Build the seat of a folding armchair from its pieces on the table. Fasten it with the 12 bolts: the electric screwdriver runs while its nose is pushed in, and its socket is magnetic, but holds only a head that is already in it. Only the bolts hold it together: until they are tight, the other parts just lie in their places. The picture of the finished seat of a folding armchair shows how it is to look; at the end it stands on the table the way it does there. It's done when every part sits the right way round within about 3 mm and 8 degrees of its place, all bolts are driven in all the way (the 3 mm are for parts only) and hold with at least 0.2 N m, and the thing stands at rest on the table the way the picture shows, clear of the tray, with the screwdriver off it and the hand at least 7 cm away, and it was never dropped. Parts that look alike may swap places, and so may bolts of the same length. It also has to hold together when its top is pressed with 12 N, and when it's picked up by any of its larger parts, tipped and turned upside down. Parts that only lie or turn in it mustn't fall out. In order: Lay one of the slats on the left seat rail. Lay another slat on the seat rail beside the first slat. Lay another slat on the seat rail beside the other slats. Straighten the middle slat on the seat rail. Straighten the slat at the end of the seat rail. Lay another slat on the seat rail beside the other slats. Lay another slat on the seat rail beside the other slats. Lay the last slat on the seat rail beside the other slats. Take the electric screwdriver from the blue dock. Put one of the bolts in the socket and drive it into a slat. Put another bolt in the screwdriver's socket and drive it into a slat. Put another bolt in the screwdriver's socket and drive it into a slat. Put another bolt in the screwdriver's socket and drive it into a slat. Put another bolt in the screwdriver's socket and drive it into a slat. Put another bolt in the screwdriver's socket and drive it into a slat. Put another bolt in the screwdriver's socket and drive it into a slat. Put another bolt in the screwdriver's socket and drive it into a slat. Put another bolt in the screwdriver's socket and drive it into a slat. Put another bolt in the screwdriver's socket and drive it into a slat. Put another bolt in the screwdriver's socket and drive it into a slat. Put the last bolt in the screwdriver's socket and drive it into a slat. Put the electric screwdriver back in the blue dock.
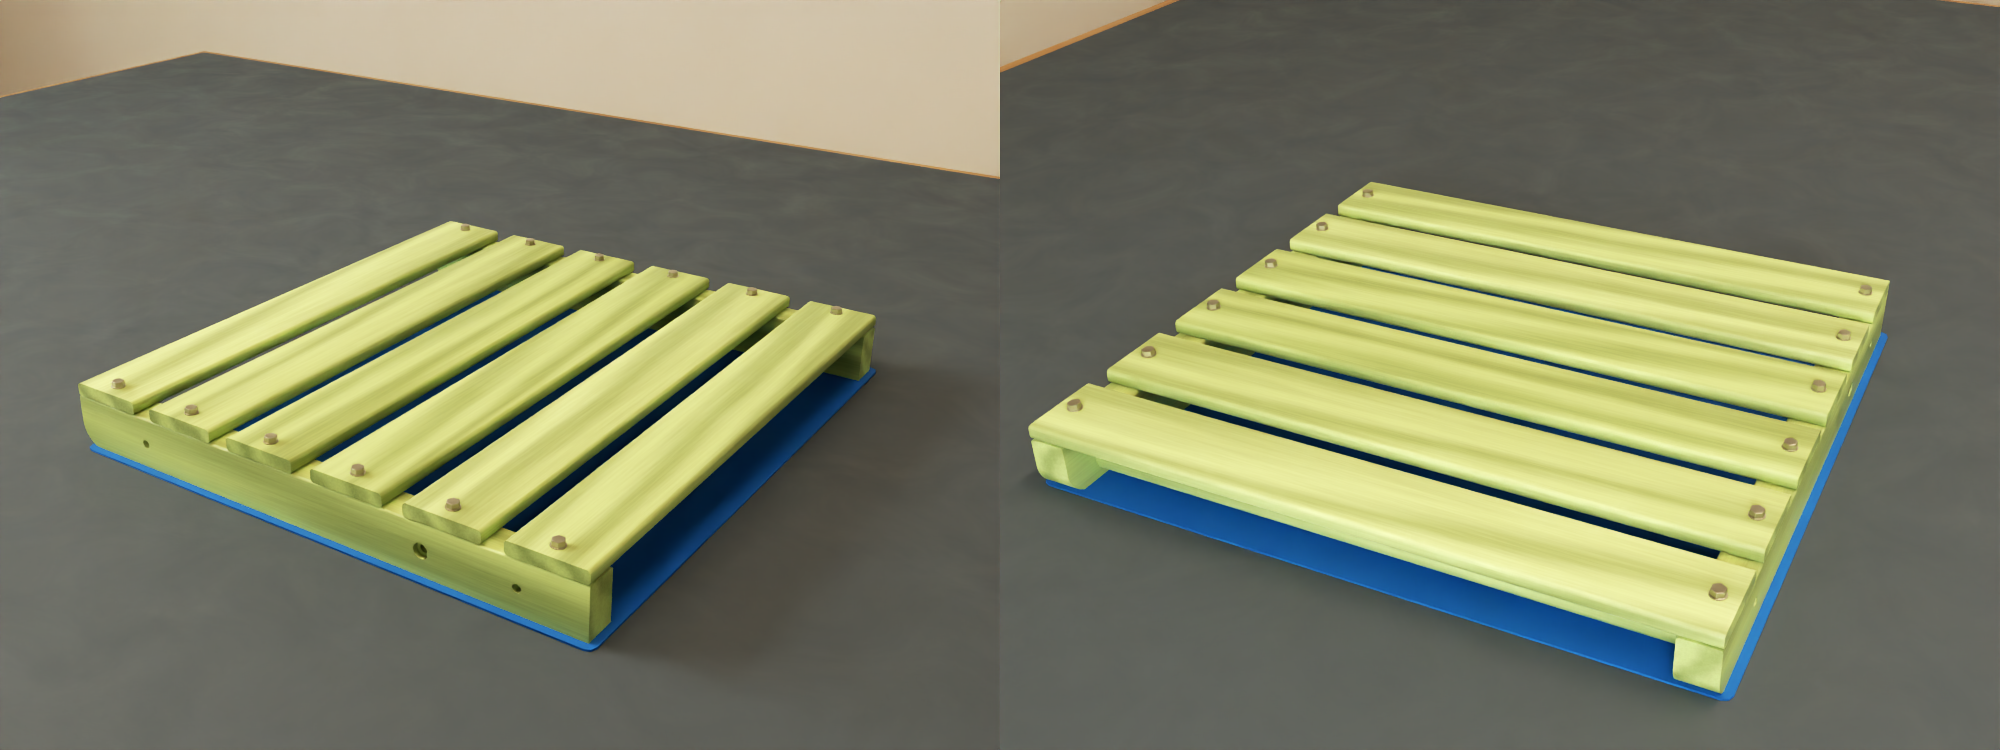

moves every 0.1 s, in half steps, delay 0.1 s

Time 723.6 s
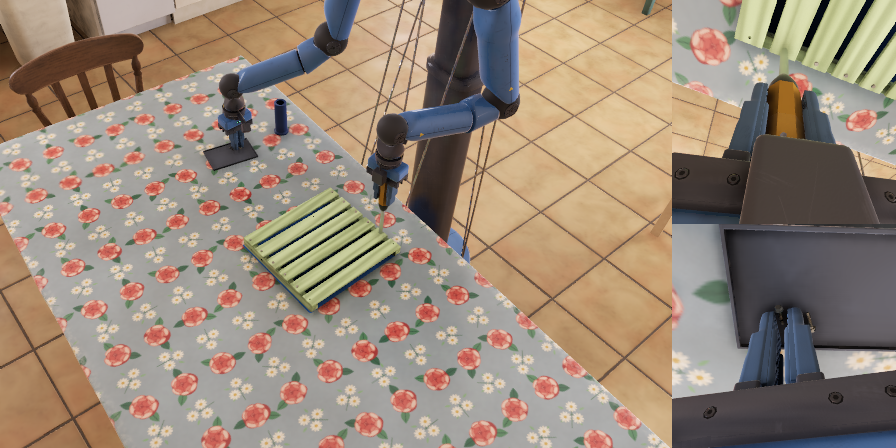C547 R428850655498600502423500436009e500758667 L537809560500600499421500562029e608755596

R500504500500500500491
hold
hold
R500504500502500501500
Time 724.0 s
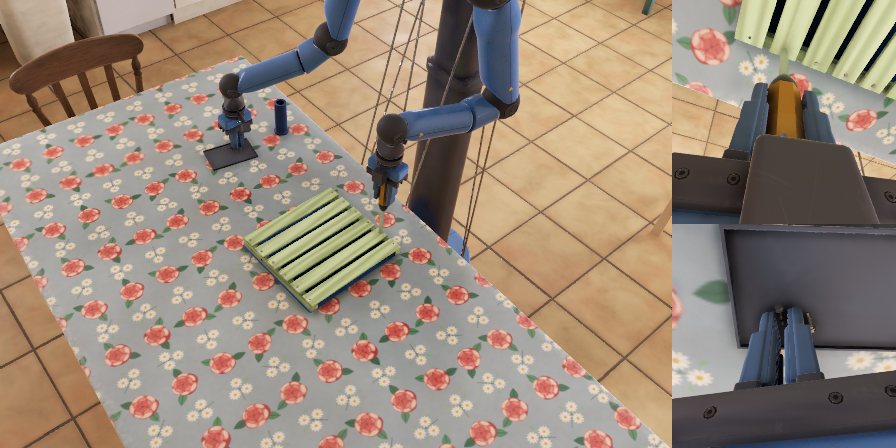C547 R428850655498600502423500436009e500758667 L537809560500600499422500562029e608755596

hold
hold
hold
L500508500
